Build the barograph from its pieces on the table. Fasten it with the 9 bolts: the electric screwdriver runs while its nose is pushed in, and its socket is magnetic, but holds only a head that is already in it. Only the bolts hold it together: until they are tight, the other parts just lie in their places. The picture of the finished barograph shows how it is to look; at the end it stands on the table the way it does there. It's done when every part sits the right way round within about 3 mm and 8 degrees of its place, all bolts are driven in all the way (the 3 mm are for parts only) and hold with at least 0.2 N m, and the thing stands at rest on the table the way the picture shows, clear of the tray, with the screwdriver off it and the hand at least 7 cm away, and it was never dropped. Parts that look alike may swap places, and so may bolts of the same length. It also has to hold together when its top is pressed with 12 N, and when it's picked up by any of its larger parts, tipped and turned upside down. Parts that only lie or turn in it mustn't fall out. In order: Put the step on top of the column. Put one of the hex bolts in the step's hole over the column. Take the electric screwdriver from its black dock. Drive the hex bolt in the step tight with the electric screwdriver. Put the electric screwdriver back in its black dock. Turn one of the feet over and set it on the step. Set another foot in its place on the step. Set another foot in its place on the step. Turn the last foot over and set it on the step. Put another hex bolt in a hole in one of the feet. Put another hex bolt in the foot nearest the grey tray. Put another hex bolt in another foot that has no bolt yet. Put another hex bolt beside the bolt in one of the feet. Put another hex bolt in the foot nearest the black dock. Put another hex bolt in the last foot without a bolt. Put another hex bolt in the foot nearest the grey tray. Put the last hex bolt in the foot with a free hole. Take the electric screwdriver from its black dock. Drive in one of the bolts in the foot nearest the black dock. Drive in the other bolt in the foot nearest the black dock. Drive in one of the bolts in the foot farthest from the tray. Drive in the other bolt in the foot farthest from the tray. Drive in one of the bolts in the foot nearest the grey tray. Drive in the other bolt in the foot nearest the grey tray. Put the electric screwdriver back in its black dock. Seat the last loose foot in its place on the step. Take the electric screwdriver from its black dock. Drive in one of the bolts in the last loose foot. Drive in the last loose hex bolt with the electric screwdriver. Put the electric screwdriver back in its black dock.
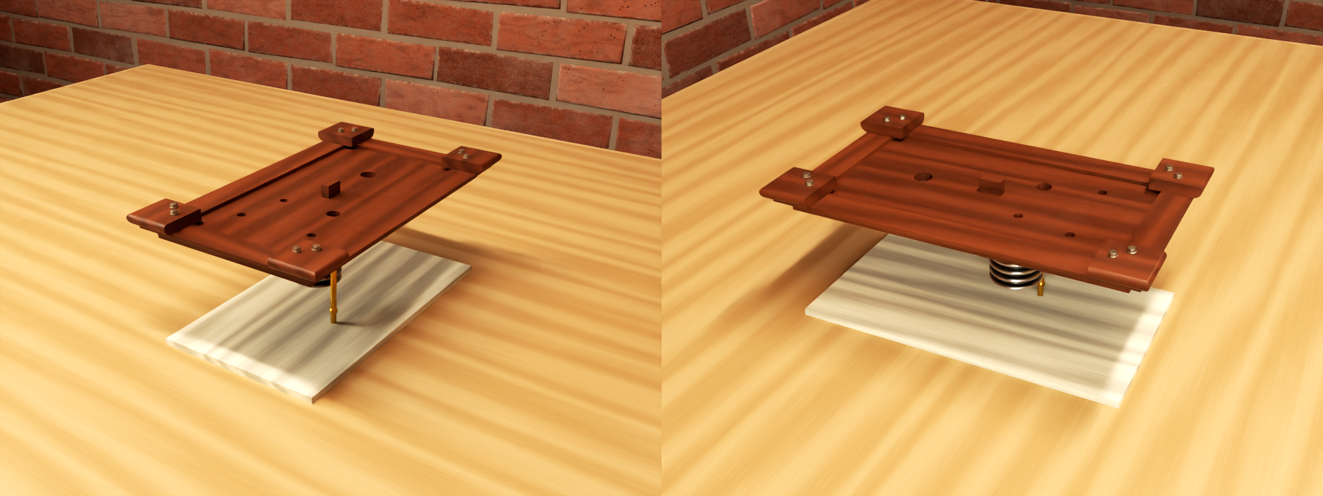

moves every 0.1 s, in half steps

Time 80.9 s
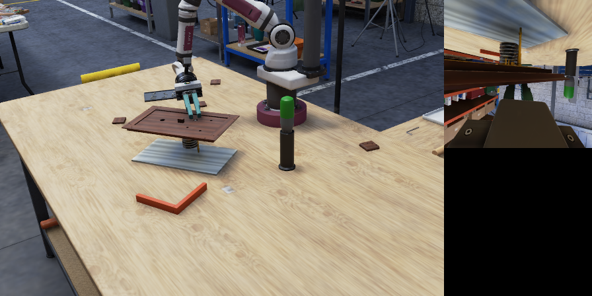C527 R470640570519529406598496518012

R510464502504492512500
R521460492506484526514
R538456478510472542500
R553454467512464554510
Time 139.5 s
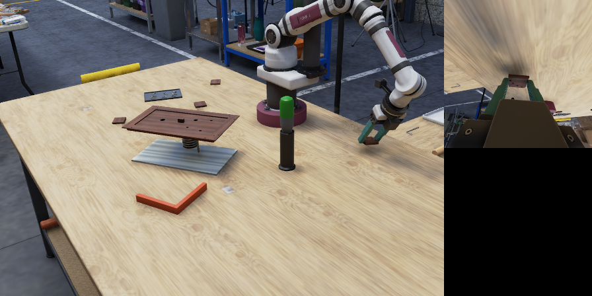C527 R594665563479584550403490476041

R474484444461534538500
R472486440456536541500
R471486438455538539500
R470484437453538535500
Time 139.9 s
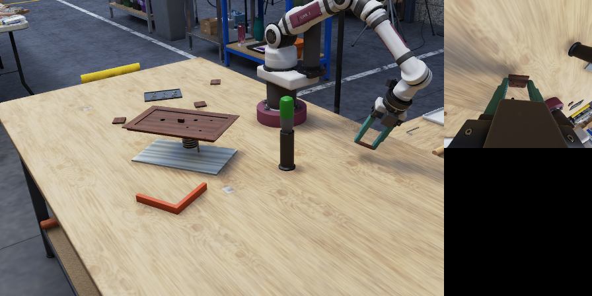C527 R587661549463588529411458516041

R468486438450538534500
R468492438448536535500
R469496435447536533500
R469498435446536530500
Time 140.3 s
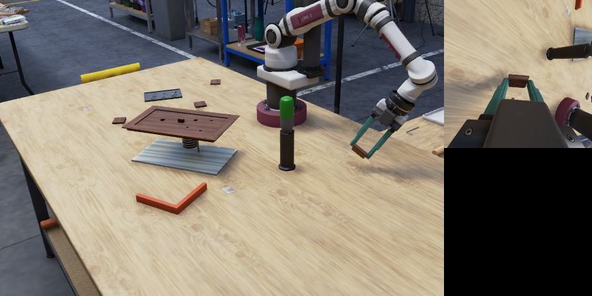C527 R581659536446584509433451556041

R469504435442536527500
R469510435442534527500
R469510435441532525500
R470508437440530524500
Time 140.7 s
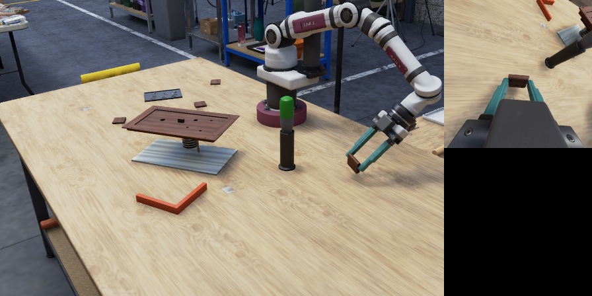C527 R574661522431572492461472588041

R475508441441524521500
R478512448446520518500
R485520465462514513500
R492530484481506507500
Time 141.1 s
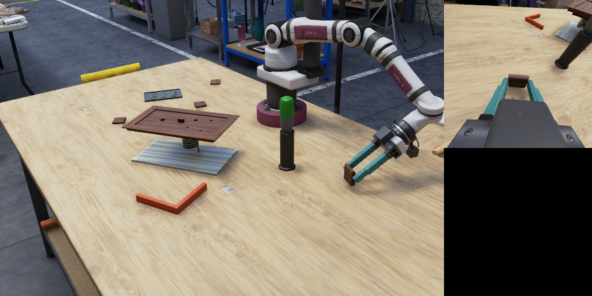C527 R569664512421558481476499597041

R497526495
R501512497
hold
R500500500
hold
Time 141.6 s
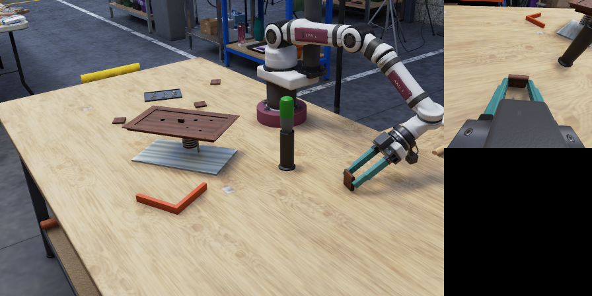C527 R569667512421558480476500597041

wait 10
R500504500
R500506500
R498506501
R498504501
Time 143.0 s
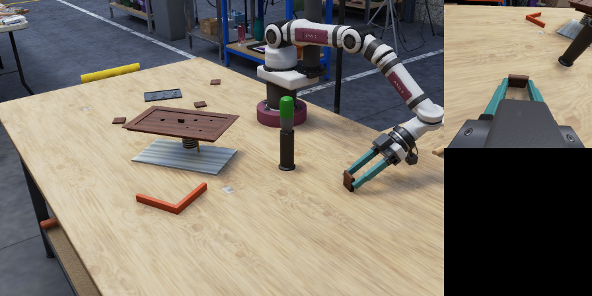C527 R569668512421558481476500597041

R500502500
hold
hold
R500502500499500498500
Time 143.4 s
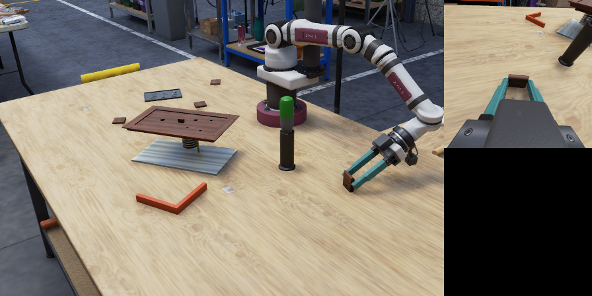C527 R569668512420557481476500597041

hold
hold
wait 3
R500502500500500500514
R500502500500500500513
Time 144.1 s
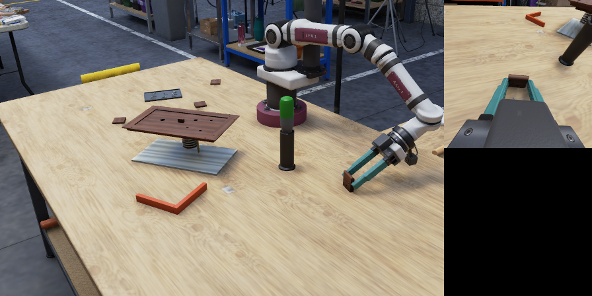C527 R569668512421558480476500597041

hold
hold
hold
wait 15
R504496500
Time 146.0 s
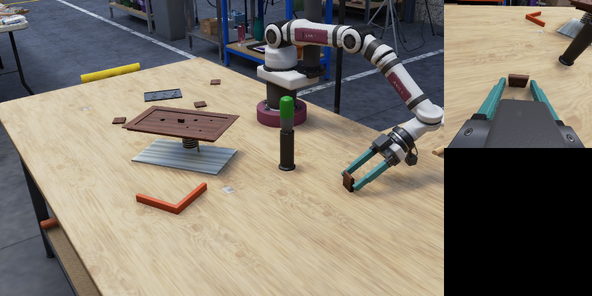C527 R569668512421558480476500597054

R514484502
R521476503
R523474506
R521474505503500496500
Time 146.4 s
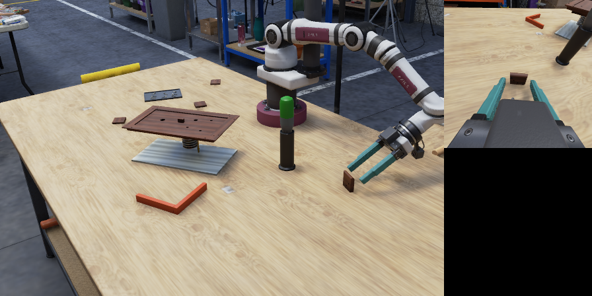C527 R574663513421558480476500597054

R513478504507502487500
R503484505513504473500
R487488502522506455500
R479490499529506443504
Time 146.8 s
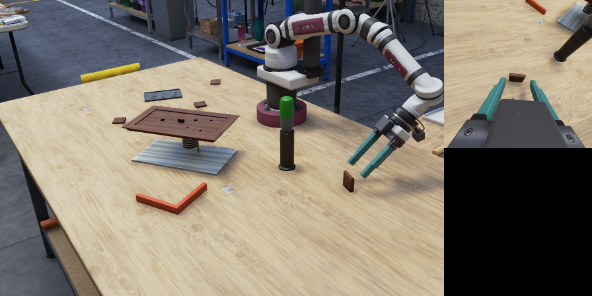C527 R573660514438578491478494597054

R479490499530506435500
R481490498526506433500
R480492497525506429500
R480496497522506428500
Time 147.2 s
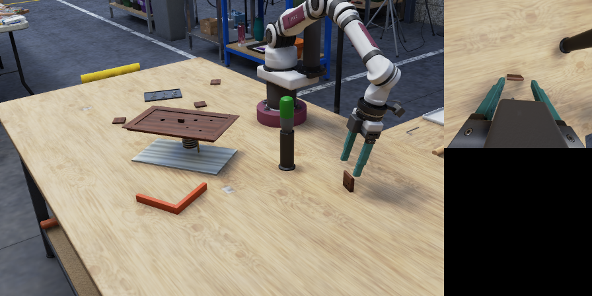C527 R569658513484598510477487596058

R480500497517506428500
R481506494515506427500
R481510494512504427503
R481512494508504427500
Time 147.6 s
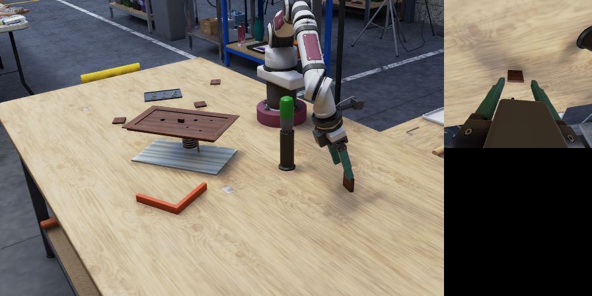C527 R565659512531593518474490596058

R482512491504506433500
R487512493502506443495
R496516497501504462500
R504516500500502482500
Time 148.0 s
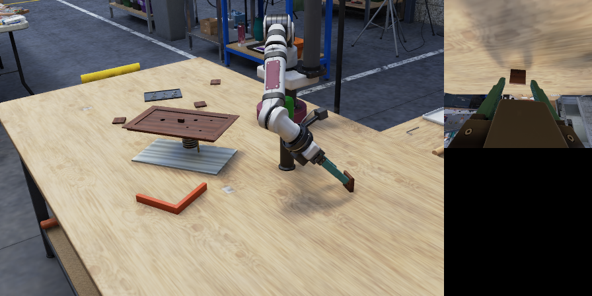C527 R563662511568572517476500597056

R505510502501502493500
hold
hold
hold
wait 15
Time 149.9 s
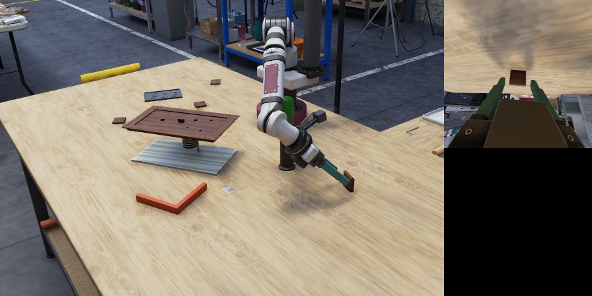C527 R564662511569570517476500597056

R504504503
R509510504
R513516504
R515518503
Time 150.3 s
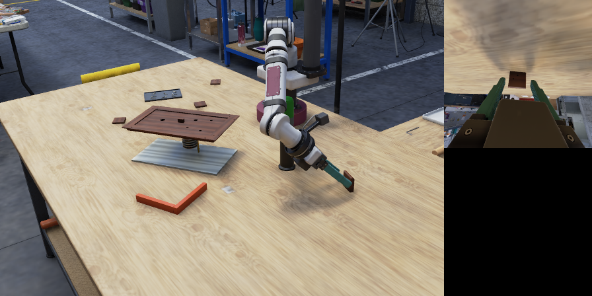C527 R566665512569570517476500597056

R515516503
R513514503
R508510503
hold
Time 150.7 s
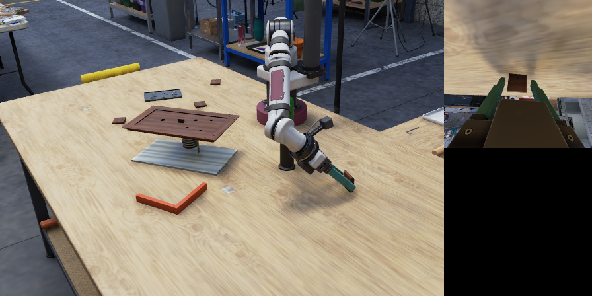C527 R568668512569570517476500597056

hold
R499500498500500500460
R500500500500500500460
R500500500500500500460
R500500500500500500460
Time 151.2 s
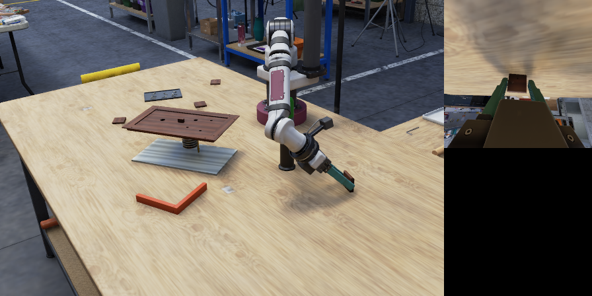C527 R568668512569570517476500597042

R500500500500500500490
R500500500500500500490
R500500500500500500490
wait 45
R500490500
R500476500
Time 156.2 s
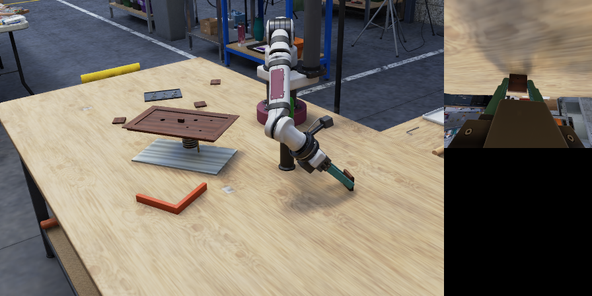C527 R568667512569570517476500597041

R496462504499502503500
R489452510498504505500
R477438516496506513500
R466422522495508521500
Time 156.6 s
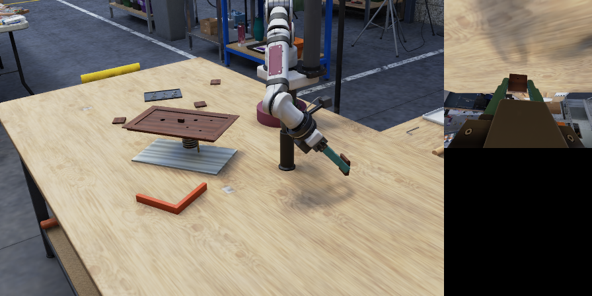C527 R564654515564576511481502598041

R458414528495510525500
R455414532496510527500
R455414534496510527500
R455412536497510529500
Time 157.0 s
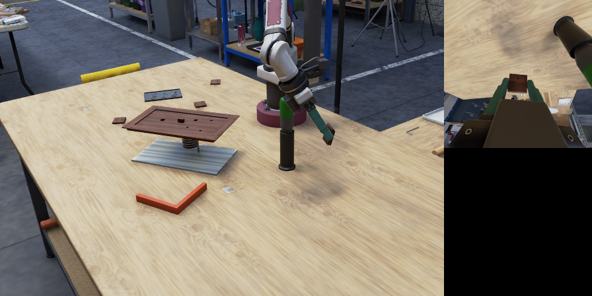C527 R555635522549587502490504599041

R452416538497512530500
R448420540498512532500
R447420542499514534500
R446420543500514536500
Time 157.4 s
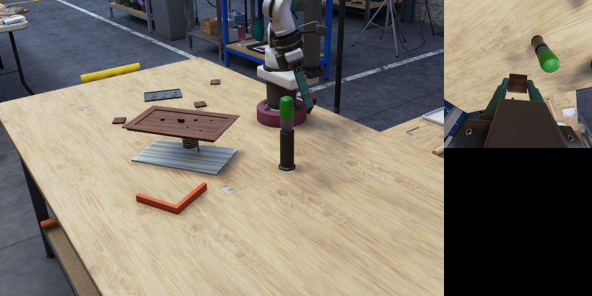C527 R544617530527596495499505600041

R439424547502516539500
R430432551504518543500
R418458555506520546500
R406492557507520550500
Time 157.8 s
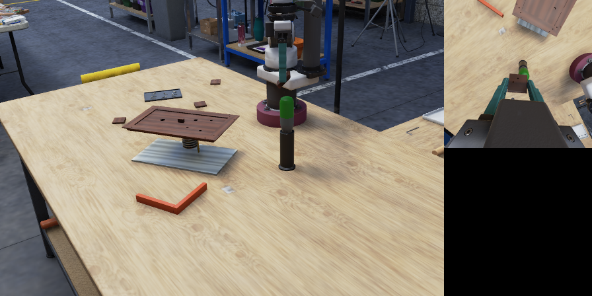C527 R528606542495600495511505599041

R406522557509520549500
R411540554510520546500
R420554554512520546500
R426564558514518545500
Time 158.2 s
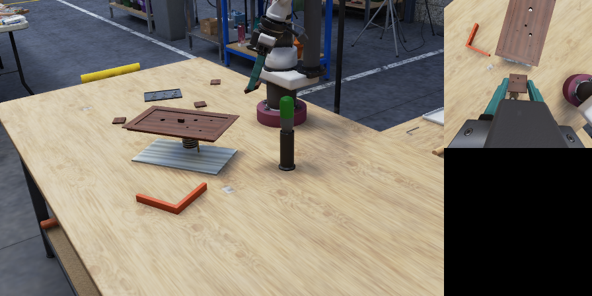C527 R509616554463593507525503597041

R439570560515518542500
R451570563515518539500
R461566560516518537500
R465560556516516532500
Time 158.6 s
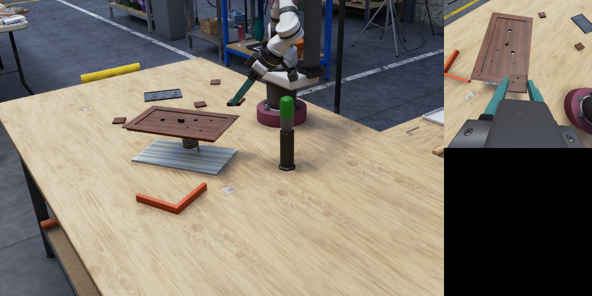C527 R499631567441577523537500593041

R478552540512510523500
R490542521505504511500
R496528509502502504500
hold
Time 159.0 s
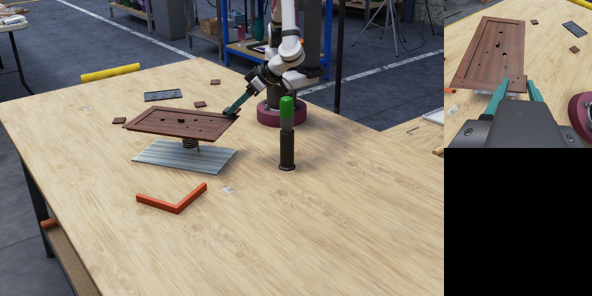C527 R496639572435571529540499591041

hold
hold
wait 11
R502502499
R504508498
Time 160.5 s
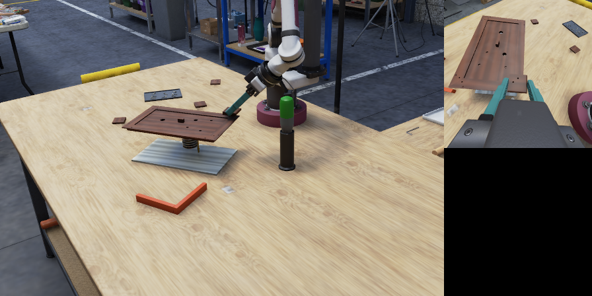C527 R497639572436571529540500591041

R504510496
R503510496
R502510499497500499500
R501508502
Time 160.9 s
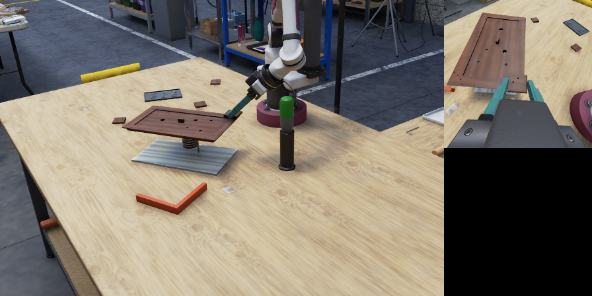C527 R497641571436571528541500591041

R500506500
hold
R500502500
hold
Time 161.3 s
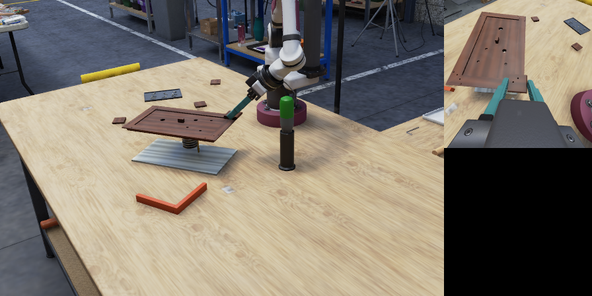C527 R497642571436571528540500591041

hold
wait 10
R500502500500500500515
R500502500500500500509
hold
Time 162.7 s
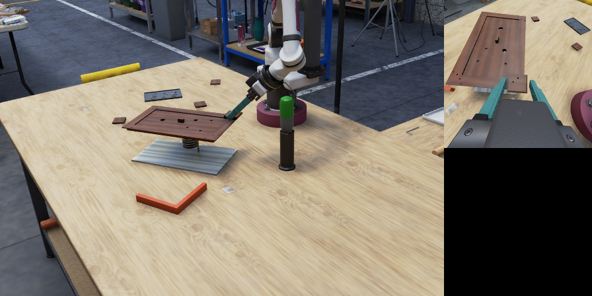C527 R497642571436571528540500591056

hold
hold
hold
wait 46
R502494499
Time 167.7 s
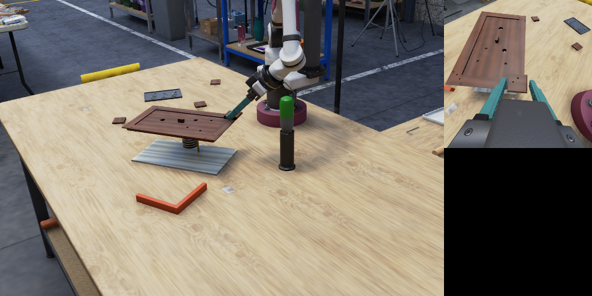C527 R497642571436571528540500591050

R504488498
R506484499
R508484498502500499504
R497476499503500496500
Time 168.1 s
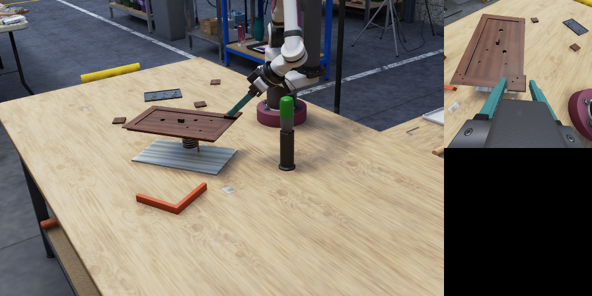C527 R499639571436571528540500591050

R484464504504500491500
R459456512507502483500
R435452522512502476500
R425456534511500472500
